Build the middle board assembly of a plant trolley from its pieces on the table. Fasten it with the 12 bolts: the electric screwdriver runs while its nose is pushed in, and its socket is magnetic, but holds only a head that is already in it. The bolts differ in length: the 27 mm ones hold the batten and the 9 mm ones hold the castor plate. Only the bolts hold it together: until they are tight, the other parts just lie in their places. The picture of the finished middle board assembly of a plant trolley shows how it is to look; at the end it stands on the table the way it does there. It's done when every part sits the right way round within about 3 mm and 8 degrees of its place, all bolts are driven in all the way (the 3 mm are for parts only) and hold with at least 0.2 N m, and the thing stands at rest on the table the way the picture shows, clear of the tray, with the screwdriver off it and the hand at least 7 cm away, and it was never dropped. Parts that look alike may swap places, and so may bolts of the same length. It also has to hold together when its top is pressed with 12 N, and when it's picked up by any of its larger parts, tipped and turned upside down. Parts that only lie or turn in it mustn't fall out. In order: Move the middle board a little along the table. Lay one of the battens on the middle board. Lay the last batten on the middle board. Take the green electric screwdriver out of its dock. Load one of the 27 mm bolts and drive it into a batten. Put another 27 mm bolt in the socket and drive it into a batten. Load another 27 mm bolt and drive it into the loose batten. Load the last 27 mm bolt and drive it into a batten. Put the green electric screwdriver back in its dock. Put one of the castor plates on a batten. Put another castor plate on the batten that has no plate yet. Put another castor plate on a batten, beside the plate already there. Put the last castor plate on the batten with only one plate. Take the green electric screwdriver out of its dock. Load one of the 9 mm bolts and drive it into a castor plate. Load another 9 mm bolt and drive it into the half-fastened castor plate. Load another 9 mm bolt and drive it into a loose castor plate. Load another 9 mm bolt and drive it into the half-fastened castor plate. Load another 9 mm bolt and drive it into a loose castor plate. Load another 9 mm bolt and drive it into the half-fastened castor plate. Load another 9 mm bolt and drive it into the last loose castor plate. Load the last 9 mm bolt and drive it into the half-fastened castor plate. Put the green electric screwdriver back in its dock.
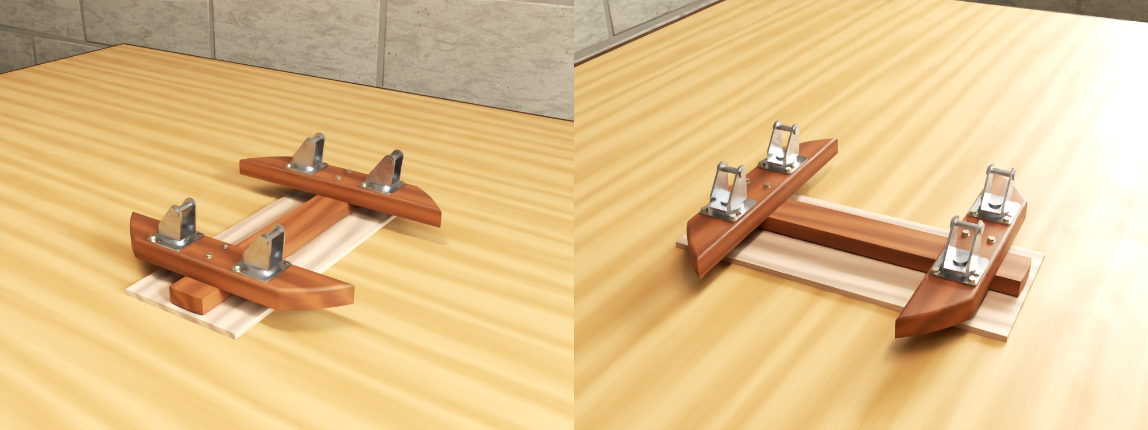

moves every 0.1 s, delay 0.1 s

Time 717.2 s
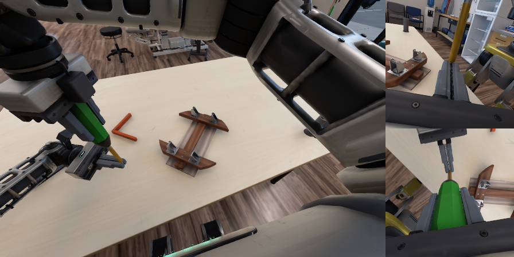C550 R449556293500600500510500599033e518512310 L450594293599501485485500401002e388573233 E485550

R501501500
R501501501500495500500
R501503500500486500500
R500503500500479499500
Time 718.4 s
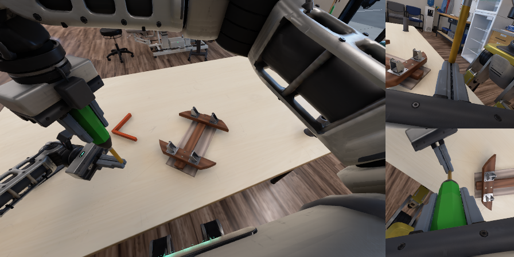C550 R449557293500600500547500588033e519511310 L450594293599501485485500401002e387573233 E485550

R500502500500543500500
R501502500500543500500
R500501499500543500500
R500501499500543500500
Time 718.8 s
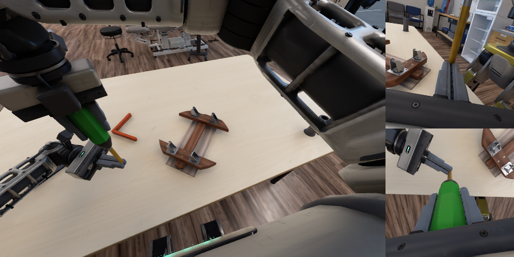C550 R449558293499600500590501544033e519509310 L450594293599501485485500401001e387573233 E485550

R500501500500543500500
R500500500500535500500
R500498500500519500500
R500498500
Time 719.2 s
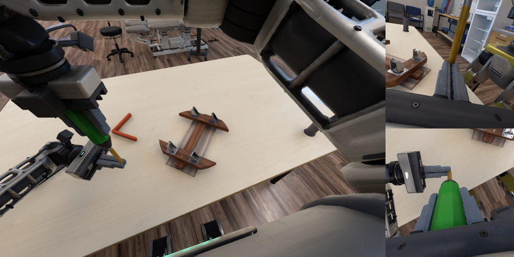C550 R449557293500600500600500500033e520507309 L450594293599501485485500401002e387573233 E485550

hold
R500499500500501500500
hold
hold
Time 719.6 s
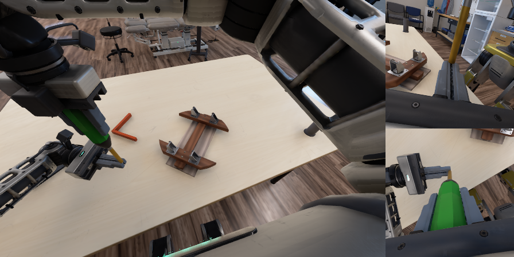C550 R449557293500600500600500497033e520506309 L450594293599500485485500401002e387573233 E485550

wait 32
L500501500500500500515
L500501500500500500510
hold
hold
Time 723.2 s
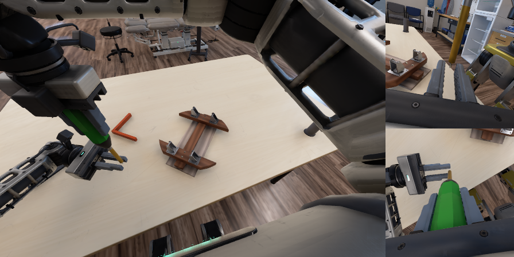C550 R449557293500600500600500497033e520506309 L450594293599500485485500401012e388573233 E485550

R501499501
R504499505 L496500500
R509500512 L491500501499499500500
R516501521 L483500503496496501500
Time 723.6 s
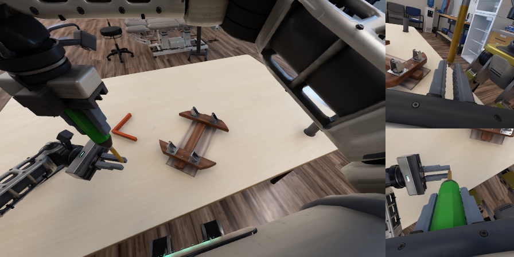C550 R450557294500600500600500497033e520507309 L449594293599500485485500401012e388573233 E485550

R523503528 L478502505493493503503
R529504536 L473504506489489505500
R533504541 L471505507485484506495
R534504543 L471507508482480508500
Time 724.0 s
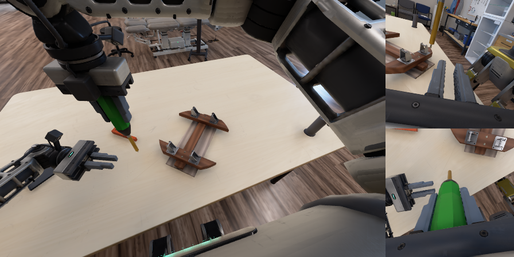C550 R459559306499600500600501497033e531508314 L440595295600503495495490401015e385570229 E485550

R534504542 L471508508480478509500
R534504543 L471509508479478509504
R533505543 L470510508478477509500
R533505543 L470510507478477509500
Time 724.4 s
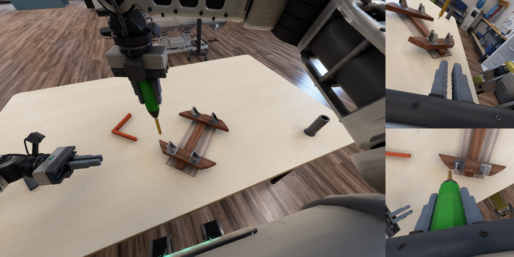C550 R473561325499600500600501497033e546511318 L427598299596518523528463411009e378562219 E485550

R533505543 L470509507479477509500
R534504543 L469510506479478509500
R534504543 L469510505479478509500
R533505542 L468510505479477509500
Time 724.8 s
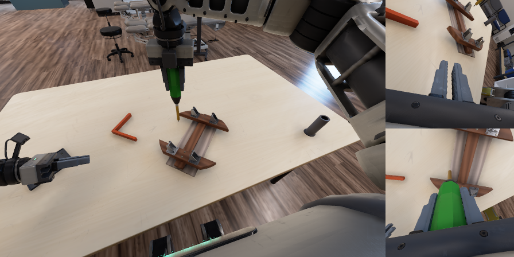C550 R488564344499600500600501497033e556515319 L414603302580541544560445442009e374551212 E485550

R531507540 L468509504479477509500
R526510533 L468509503478477509500
R520513525 L468510502478477509500
R512517516 L468510502479477509500
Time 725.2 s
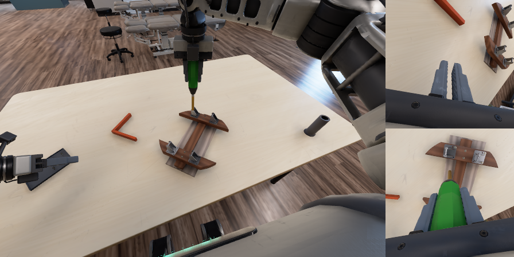C551 R501567360499600500600501497033e561518319 L400607303556566550581443485009e373543209 E485550

R506521508 L467509501478477509500
R501520502 L467509500478477509500
R500518500 L467509499478477509500
R499512500 L467508499478477509500
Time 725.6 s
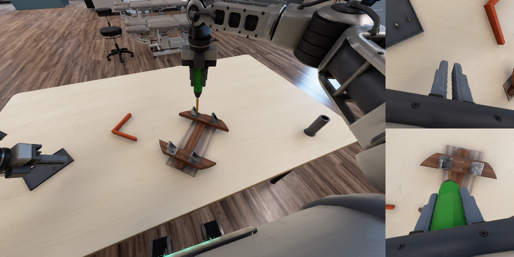C551 R505576365500600500600500497033e561522320 L386611304531587540585456530009e372542213 E485550

R500508499 L468508499479477509500
L471509499480478509500
L474510498481480508500
L479514498485484506500
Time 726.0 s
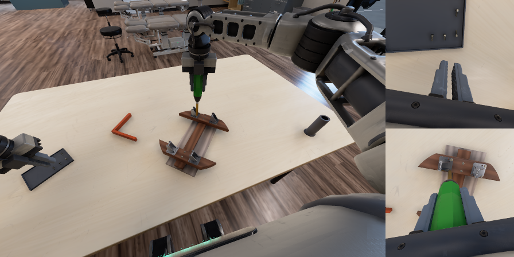C551 R505581365500600500600500497033e562524320 L373615303509598517572482567009e373546223 E485550

L485517499489489505500
L492519499494494503500
R500499500 L497518500
L499515499499499500500
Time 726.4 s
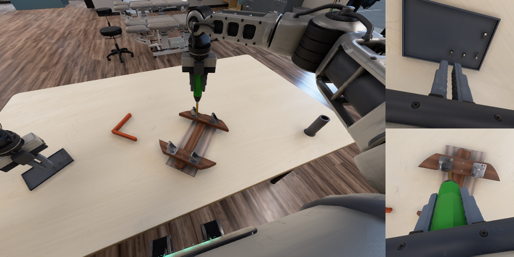C551 R505581365500600500600500497033e562524320 L366621303500600501560499580009e376550233 E485550

L500510499
hold
hold
hold
